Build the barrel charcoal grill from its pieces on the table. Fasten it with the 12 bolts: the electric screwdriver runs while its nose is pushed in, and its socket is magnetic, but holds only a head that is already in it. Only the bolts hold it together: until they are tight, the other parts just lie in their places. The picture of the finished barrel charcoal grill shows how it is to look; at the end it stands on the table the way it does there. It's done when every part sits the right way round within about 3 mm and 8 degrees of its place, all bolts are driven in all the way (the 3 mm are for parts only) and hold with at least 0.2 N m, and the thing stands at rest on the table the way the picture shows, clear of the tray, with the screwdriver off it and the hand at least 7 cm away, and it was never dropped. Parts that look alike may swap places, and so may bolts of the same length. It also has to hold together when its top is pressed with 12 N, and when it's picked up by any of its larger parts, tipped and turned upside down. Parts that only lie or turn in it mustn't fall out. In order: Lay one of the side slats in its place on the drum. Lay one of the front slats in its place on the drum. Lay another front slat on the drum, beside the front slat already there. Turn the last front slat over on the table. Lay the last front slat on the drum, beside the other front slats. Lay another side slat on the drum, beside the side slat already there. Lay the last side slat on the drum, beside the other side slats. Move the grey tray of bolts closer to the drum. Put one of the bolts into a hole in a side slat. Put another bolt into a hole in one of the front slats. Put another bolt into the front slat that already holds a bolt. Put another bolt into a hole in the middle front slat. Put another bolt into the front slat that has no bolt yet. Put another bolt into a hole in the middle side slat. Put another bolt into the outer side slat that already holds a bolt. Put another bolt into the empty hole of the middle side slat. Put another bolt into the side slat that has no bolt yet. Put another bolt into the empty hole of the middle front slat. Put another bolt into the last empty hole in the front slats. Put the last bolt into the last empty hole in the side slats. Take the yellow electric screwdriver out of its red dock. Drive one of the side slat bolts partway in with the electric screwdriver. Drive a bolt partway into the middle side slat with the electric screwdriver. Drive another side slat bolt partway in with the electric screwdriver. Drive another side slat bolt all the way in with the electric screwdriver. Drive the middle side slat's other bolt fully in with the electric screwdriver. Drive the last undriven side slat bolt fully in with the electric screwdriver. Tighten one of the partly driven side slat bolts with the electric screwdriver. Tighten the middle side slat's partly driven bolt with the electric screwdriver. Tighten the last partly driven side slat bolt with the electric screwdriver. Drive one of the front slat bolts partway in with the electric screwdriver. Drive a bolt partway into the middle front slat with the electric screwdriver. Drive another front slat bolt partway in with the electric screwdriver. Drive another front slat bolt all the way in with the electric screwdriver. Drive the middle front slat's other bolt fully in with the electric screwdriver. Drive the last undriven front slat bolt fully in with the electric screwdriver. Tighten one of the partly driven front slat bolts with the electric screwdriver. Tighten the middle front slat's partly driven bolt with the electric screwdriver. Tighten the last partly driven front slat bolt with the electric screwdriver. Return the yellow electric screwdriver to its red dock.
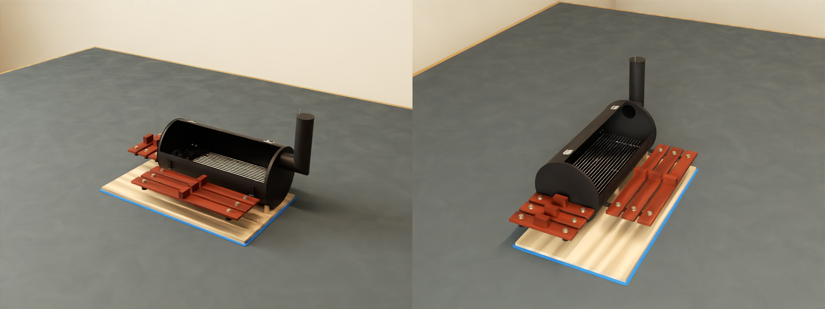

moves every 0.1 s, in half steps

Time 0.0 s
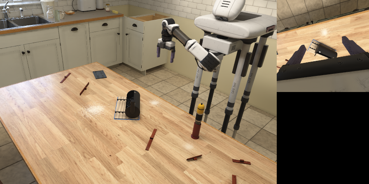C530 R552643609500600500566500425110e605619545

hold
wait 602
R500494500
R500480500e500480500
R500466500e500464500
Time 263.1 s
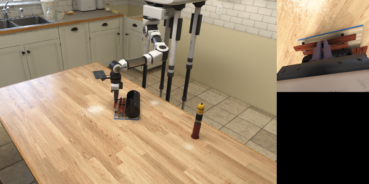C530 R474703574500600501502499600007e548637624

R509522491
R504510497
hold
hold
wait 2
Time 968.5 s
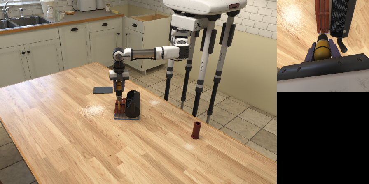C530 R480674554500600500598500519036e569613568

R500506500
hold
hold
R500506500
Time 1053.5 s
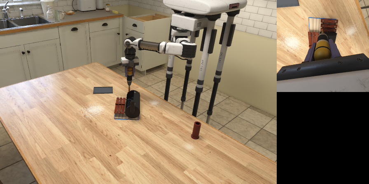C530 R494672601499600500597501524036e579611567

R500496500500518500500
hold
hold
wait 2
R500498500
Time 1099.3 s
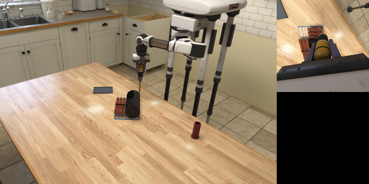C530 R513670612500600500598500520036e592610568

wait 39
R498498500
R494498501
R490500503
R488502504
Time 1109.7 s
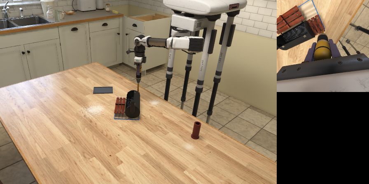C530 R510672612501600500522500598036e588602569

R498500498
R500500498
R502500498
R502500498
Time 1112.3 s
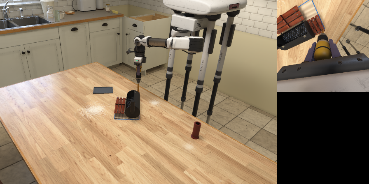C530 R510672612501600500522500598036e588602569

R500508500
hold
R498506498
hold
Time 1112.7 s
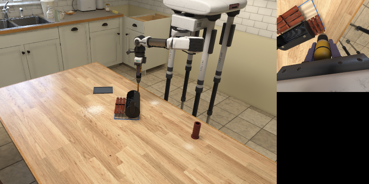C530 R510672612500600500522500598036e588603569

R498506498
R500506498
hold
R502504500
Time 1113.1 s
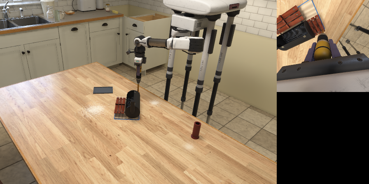C530 R510673612500600500522500598036e589603569

R500504502
hold
R498504502
R496504501
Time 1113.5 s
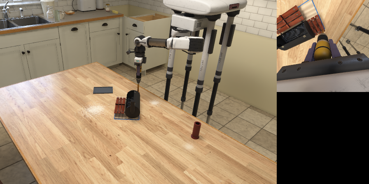C530 R510673612500600499522501598036e588603569

hold
hold
R500504498
hold
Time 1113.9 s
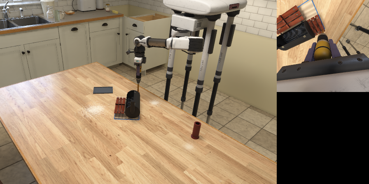C530 R510673612501600500522500598036e588603569

hold
hold
hold
hold
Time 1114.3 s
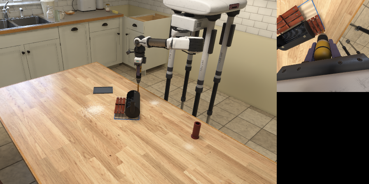C530 R510673612501600500522500598036e588603569

hold
hold
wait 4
R500500500
R500496500
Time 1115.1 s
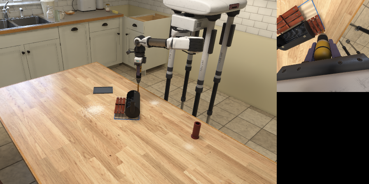C530 R510672612500600500522500598036e588603569

hold
hold
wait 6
R500500500
R500502500
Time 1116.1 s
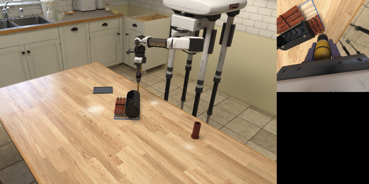C530 R510672612500600500522500598036e589603569

R500504500
R500506500
R498508500
hold
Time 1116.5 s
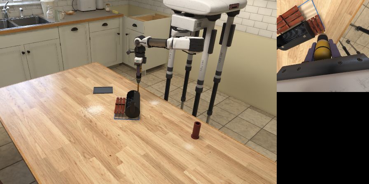C530 R510673612500600500522500598036e589603569

R498506500
R500506498
hold
hold
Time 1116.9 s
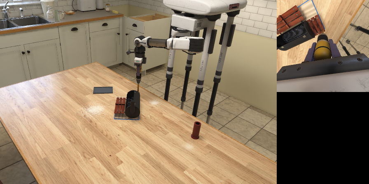C530 R510673612500600500522500598036e589603569

hold
R500506500
hold
hold
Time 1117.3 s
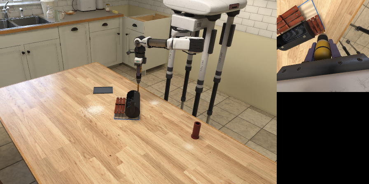C530 R510673612500600500522500598036e589603569

hold
hold
hold
R498506500
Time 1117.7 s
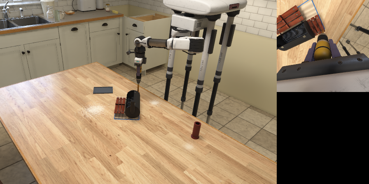C530 R510673612500600500522500598036e589603569

hold
hold
hold
R500506500
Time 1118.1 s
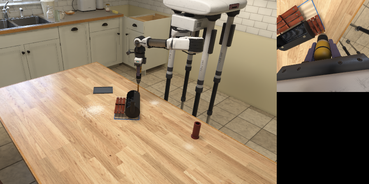C530 R510673612500600500522500598036e588603569

hold
R500506498
hold
hold
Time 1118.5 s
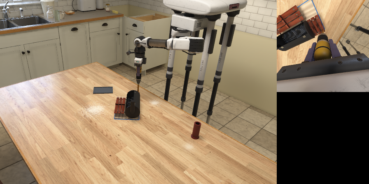C530 R510674612500600500522500598036e589603569

R500506500
hold
hold
hold
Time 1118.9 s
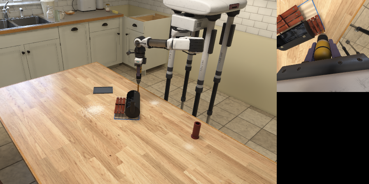C530 R510674612500600500521500598036e589603569

hold
hold
hold
hold
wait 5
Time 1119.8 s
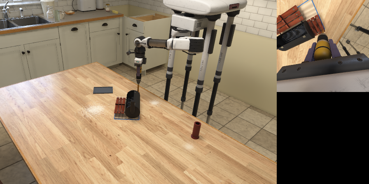C530 R510674612500600500522500598036e589603569

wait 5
R500496500
R500482500
R500480500
R500478500
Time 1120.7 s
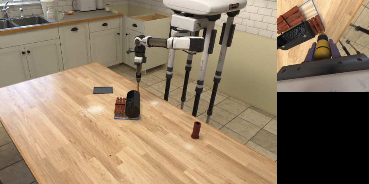C530 R510671612500600500522500598036e589602569

R503480490
R507482475
R510492472
R509504479
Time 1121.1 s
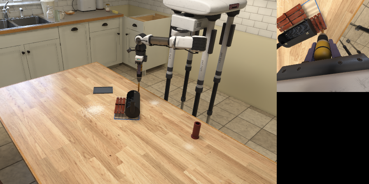C530 R512668608500600500522500598036e593601570

R504508487
hold
hold
hold
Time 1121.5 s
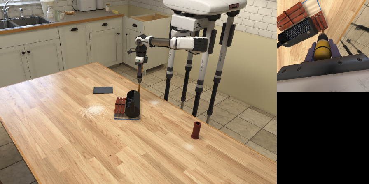C530 R512670607500600500522500598036e594602570

hold
hold
hold
hold
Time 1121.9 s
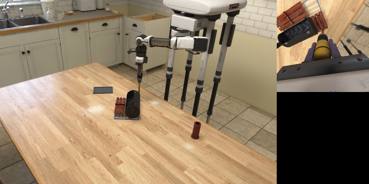C530 R512670607500600500522500598036e594602570

hold
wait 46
R498498500
R494500501
R490504501
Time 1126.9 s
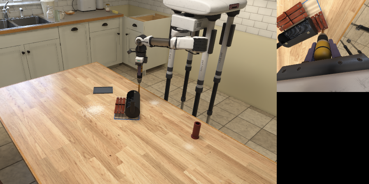C530 R512670607500600500522500598036e594602570

R492504501
R496502503
R498502502
R498502500
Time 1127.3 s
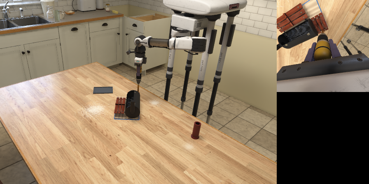C530 R510671607500600500522500598036e592603569

hold
R500498498
R502498498
R504498499
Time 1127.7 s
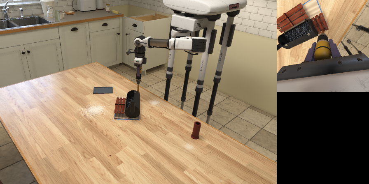C530 R510671607500600500522500598036e592603569

hold
R502500502
R501500504
hold
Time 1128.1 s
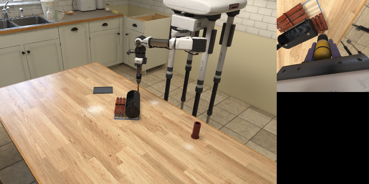C530 R511671607499600500522500598036e592603569

R496498501
R496498499500506500500
R500498498500522500500
R502500498500534500500
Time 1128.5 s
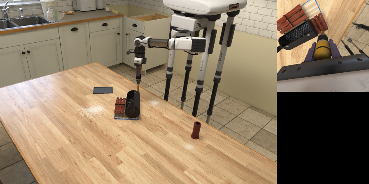C530 R510671607500600500529500596036e592603569

R502500500500538500500
R502500500500538500500
R500500500500540500500
R500500500500540498500
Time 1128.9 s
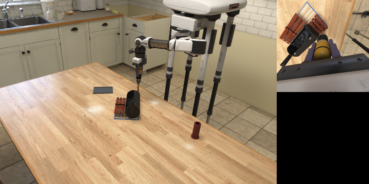C530 R510671607499600500555500584036e592606568

R500500500500538498500
R500498500500538500500
R500498500500538500500
R500498500500538500500
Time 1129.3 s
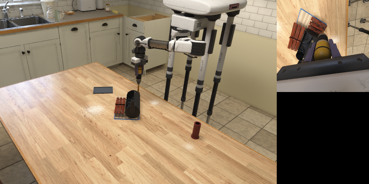C530 R510672607500600500576500565036e592608568

R500498500500538500500
R500498500500538500500
R500498500502538500500
R500498500502540500500
